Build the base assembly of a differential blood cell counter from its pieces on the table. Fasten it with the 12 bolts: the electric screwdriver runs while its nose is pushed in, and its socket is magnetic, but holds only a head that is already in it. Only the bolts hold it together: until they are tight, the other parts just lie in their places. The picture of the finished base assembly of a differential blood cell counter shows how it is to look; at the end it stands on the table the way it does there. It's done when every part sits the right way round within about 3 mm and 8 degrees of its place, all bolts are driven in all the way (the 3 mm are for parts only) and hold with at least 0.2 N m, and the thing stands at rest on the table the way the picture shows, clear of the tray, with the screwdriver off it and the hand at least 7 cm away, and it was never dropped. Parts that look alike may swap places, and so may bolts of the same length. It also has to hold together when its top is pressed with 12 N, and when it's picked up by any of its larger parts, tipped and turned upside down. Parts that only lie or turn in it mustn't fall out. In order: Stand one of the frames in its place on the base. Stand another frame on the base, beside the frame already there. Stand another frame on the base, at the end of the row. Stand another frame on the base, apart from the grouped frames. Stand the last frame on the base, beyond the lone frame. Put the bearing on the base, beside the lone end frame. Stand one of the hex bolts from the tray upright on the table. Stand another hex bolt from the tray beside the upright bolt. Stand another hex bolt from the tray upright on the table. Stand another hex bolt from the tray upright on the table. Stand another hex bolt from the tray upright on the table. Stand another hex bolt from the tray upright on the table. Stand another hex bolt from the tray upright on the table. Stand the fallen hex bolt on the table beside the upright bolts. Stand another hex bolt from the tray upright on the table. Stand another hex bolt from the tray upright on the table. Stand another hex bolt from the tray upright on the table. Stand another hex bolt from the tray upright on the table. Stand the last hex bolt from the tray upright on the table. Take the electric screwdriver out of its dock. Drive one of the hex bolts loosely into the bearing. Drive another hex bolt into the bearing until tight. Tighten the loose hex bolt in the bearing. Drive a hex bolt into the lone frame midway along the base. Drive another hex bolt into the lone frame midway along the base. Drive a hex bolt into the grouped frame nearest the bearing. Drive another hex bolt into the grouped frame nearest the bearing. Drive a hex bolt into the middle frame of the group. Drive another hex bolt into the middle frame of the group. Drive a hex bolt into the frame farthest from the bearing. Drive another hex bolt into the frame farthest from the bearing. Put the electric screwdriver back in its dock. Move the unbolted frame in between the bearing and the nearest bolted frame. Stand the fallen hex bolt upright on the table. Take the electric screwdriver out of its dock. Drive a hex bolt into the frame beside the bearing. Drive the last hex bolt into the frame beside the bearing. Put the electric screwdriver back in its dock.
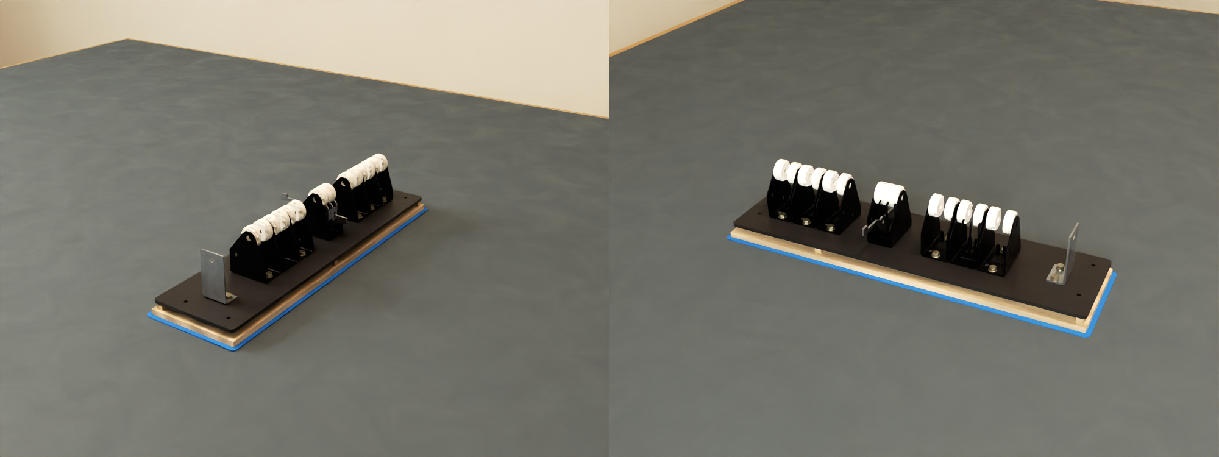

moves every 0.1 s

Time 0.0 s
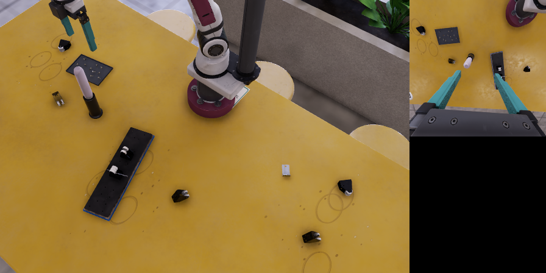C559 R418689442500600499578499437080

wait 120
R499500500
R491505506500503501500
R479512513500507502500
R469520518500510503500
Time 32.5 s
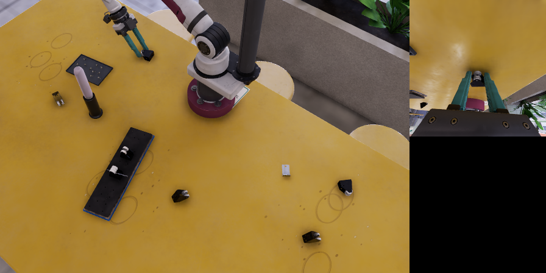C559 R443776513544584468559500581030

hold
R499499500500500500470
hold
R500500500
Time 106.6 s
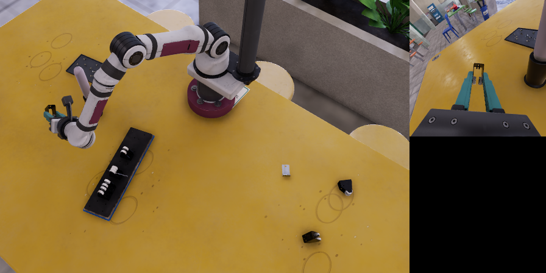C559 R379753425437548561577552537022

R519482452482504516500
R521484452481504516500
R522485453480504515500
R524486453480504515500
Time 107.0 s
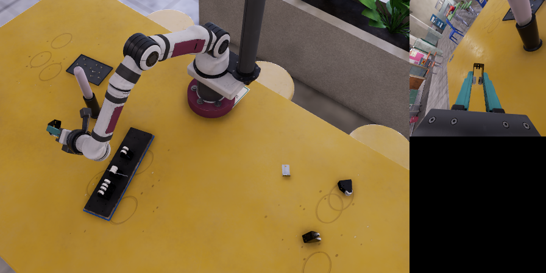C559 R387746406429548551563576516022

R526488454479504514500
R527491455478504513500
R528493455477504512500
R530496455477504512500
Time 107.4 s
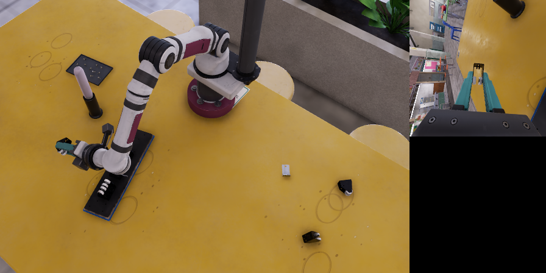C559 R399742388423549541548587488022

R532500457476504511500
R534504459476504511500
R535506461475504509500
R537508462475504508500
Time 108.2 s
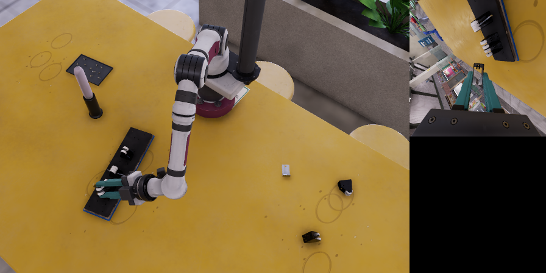C559 R430748358414548516523565427022

R543517473475504504500
R543518475475503503500
R544520476475503501500
R544522478475504500500
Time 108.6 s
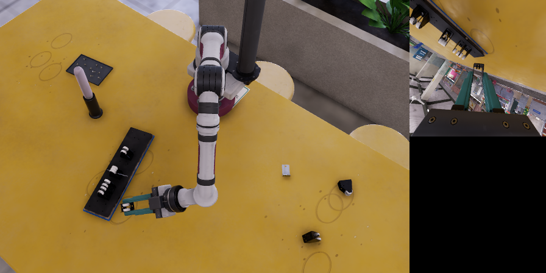C559 R447755348412548504516536408022

R544523480475504499500
R543525483477503499500
R539526486479503498500
R530525490483502498500
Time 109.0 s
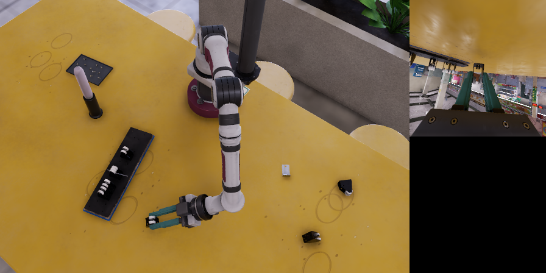C559 R464765341413548493511506401022

R518522495490501498500
R509517499496500499500
R503511500
R501505499
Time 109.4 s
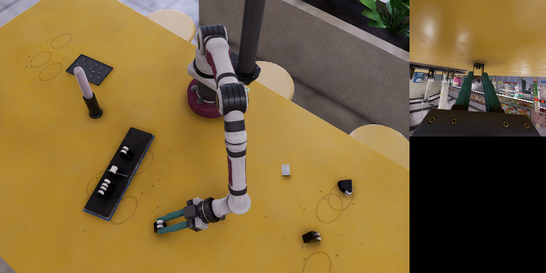C559 R467771341413548490511500401022

hold
R500501500
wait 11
R500500500500500500514
hold
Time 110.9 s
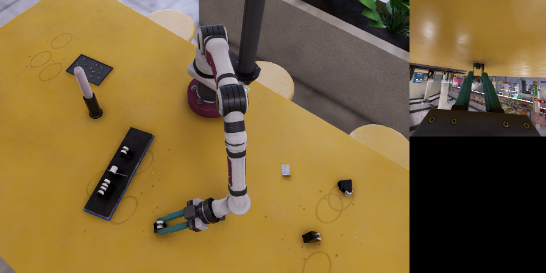C559 R467771340413548490511500401022

hold
hold
hold
R504496501
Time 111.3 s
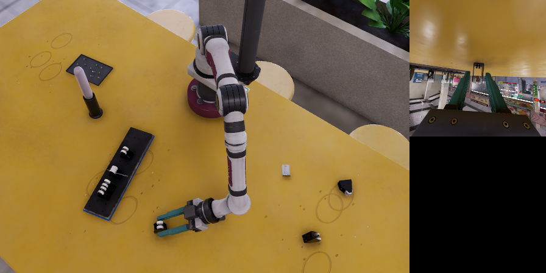C559 R467771341413548490511500401036

R509490501
R511482503499502499500
R509474505499504498500
R503469509497508495500
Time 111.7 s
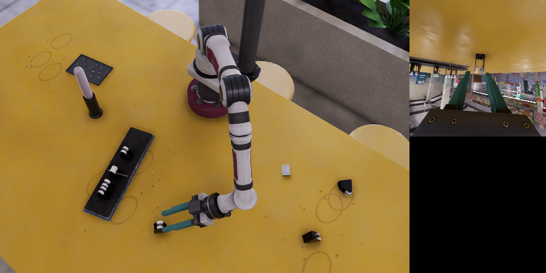C559 R471763342414550492508498400036

R496468514495514492500
R492474517493520489500
R492483518492523487494
R493492516491524486500
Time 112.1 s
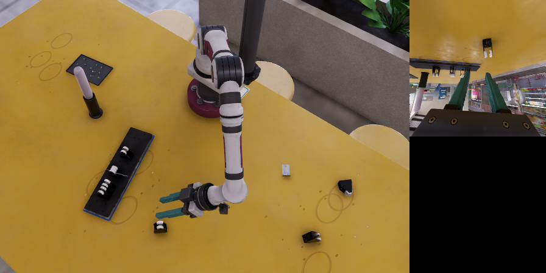C559 R469754349424564509480489403036

R495498513491524486500
R497503510491524486505
R499505508490523486500
R501506505489523486500
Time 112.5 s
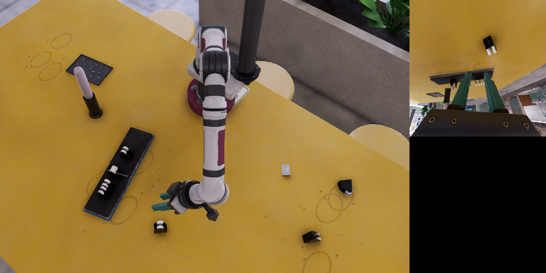C559 R468755353443580521446484417030

R503507501488523487500
R504508498488523487500
R505508495488522487500
R504507492488522486500
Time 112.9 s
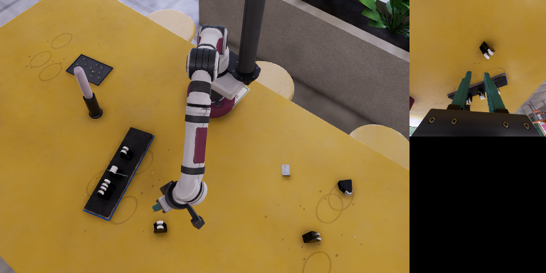C559 R470758352466592521420484442030

R503506489488522486500
R502504486487523487500
R501502483486523487500
R499501482487521488500
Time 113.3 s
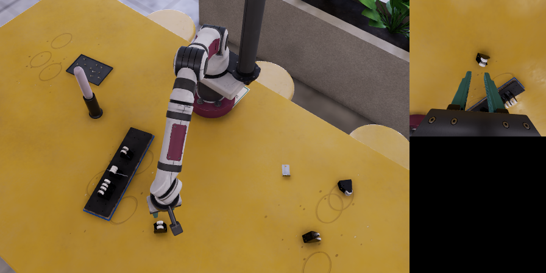C559 R471760346490599511404493473030

R498501483488518489500
R498503487491513493500
R499504493495507496500
R499504498
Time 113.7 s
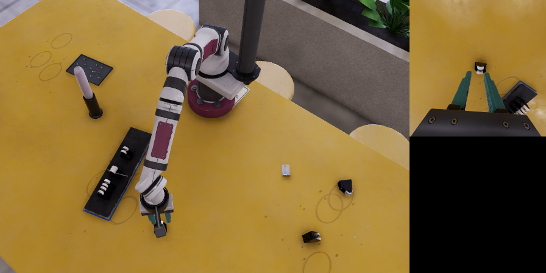C559 R470761342500600502401500489030

hold
hold
hold
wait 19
R499504498
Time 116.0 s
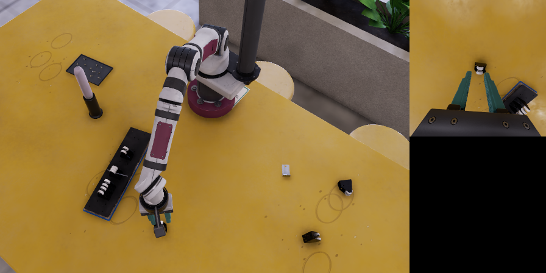C559 R470761342500600502401500489030

R496510497
R495513497
R496513498
R498512499
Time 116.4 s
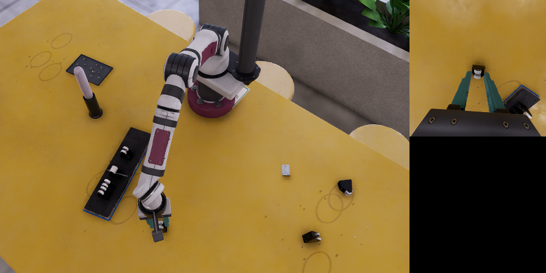C559 R468767341500600502401500489030

R499510500
R500507500
R500504500
R500501500
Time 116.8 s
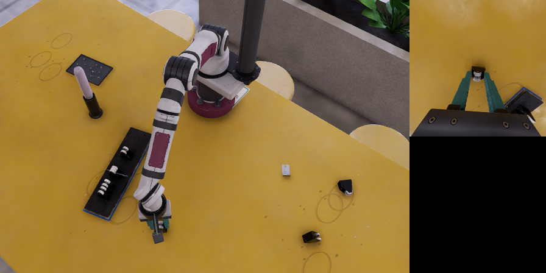C559 R468769341500600502401500489030

R500500500499500500470
hold
hold
hold
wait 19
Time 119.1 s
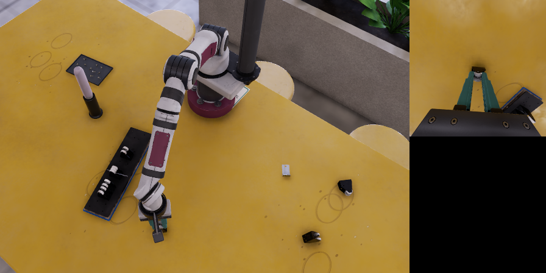C559 R468769341500600501401500489018

R499495500
R498487500501498500500
R495480501500492500500
R490476502500485500500
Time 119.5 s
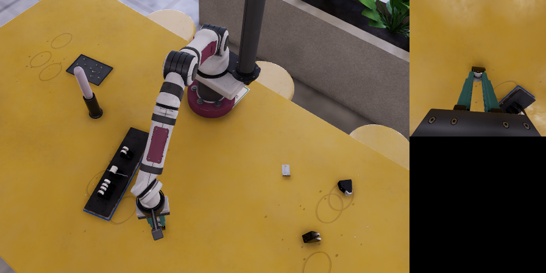C559 R467763341500600501402500481018

R486476503500478500500
R483477504501473500500
R481479504501471500500
R480480505501470500500
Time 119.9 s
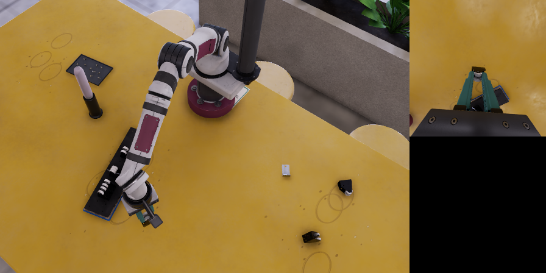C559 R460754342500600501416501446018

R481481504500470500500
R481482504500469500500
R481484505500469501500
R481487506500470501500
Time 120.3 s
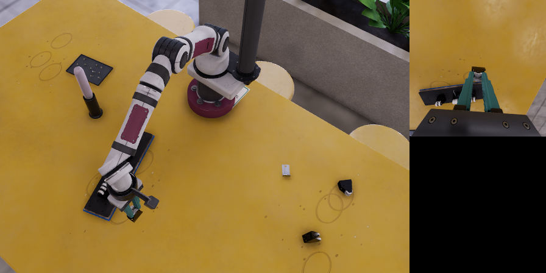C559 R452747344499600501447500416018

R481490507500470500500
R480492507501470500500
R481493507501470500500
R482494507500470501500
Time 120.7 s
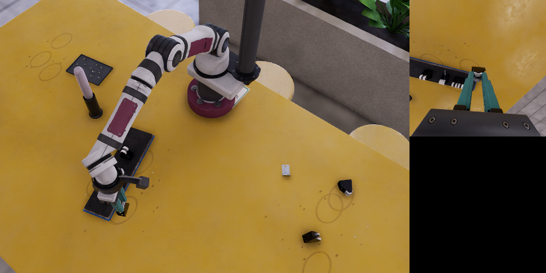C559 R444744347500600501486501401018

R482496507500470501500
R482499508500470500500
R482502508501470500500
R482503508500470500500
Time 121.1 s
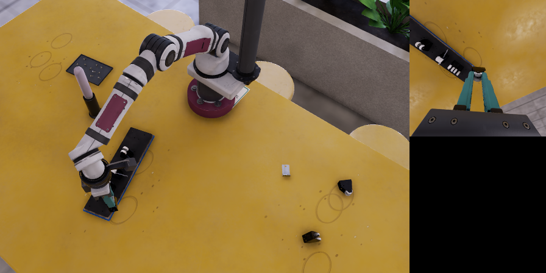C559 R437743350500600500529500404018

R482505509500470501500
R481506511500470501500
R482508511501470501500
R482509510501470500500
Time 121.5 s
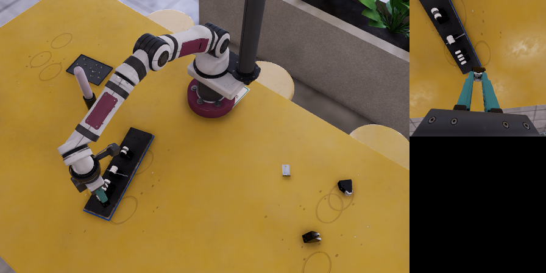C559 R429746354499600500566500425018

R482511509500470500500
R482513509500470500500
R485516508500474501500
R489520506500480501500
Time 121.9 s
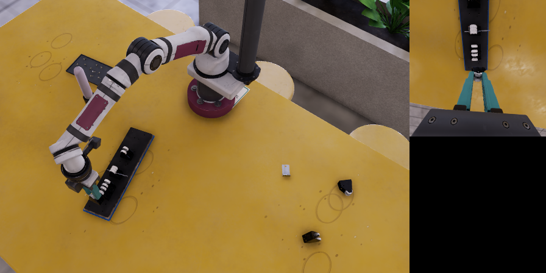C559 R423752357500600500590500456018

R494524504500487501500
R498527502
R500523501
R501516501
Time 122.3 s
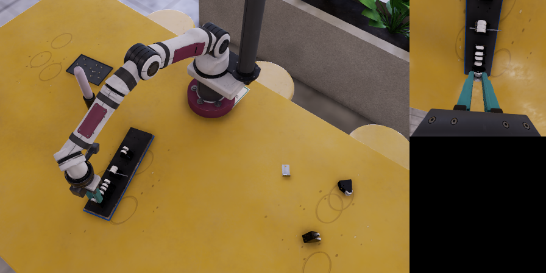C559 R422762358500600500593500463018

R500508500
R500503500
hold
hold
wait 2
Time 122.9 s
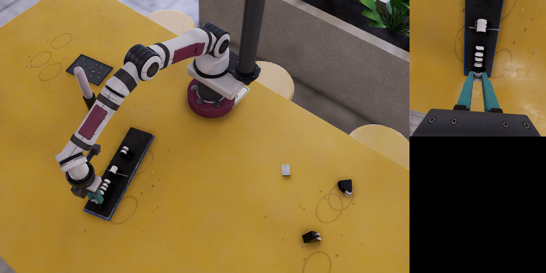C559 R422763358499600500593501463018

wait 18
R501501502
R501503505
R501504506
R501504504500500499500
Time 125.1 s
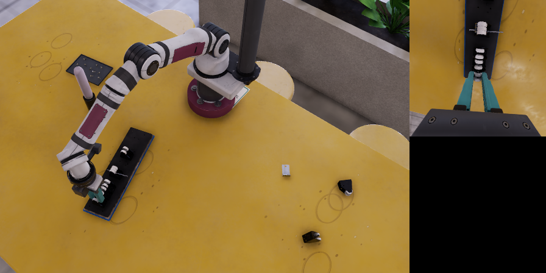C559 R422764360499600500593500463018

R501504502
R501503501
R500503501
hold
